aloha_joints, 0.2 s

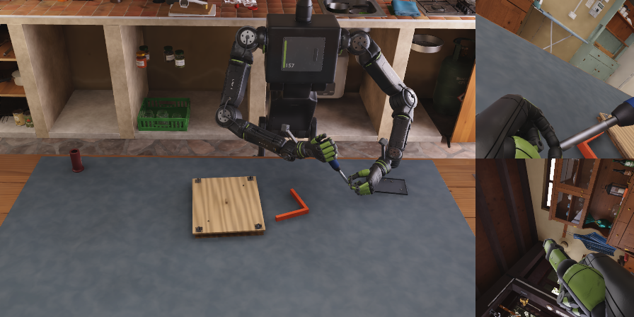R joints 33 16 -67 83 52 36 84, 484 103 295, 0 87 50, 99 -8 14, 0, tips 65 95 80, 22 42 66, 5 42 71, -12 39 72, -29 44 70. L joints 13 44 -38 83 139 -27 -23, 477 159 83, 1 -95 -32, -100 -2 2, 0, tips 18 -39 106, 19 -52 108, 7 -43 72, -10 -41 64, -22 -39 57. Torso joints 474. Base. Camera 1916 -252 1201, -82 0 -57, 0 100 1
[0.231, 0.775, -0.671, 1.442, 2.429, -0.480, -0.398, 0.00, 0.018, -0.039, 0.106, 0.019, -0.052, 0.108, 0.007, -0.043, 0.072, -0.010, -0.041, 0.064, -0.022, -0.039, 0.057, 0.577, 0.281, -1.163, 1.447, 0.907, 0.636, 1.473, 0.00, 0.065, 0.095, 0.080, 0.022, 0.042, 0.066, 0.005, 0.042, 0.071, -0.012, 0.039, 0.072, -0.029, 0.044, 0.070, 0.474, 0.000, 0.000, 0.000]

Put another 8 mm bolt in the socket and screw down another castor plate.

[0.186, 0.766, -0.634, 1.472, 2.430, -0.430, -0.429, 0.00, 0.018, -0.040, 0.106, 0.019, -0.052, 0.107, 0.007, -0.043, 0.072, -0.010, -0.041, 0.064, -0.021, -0.039, 0.057, 0.575, 0.283, -1.161, 1.453, 0.909, 0.631, 1.469, 0.00, 0.064, 0.095, 0.079, 0.022, 0.042, 0.063, 0.005, 0.043, 0.066, -0.011, 0.040, 0.067, -0.029, 0.044, 0.069, 0.474, 0.000, 0.000, 0.000]
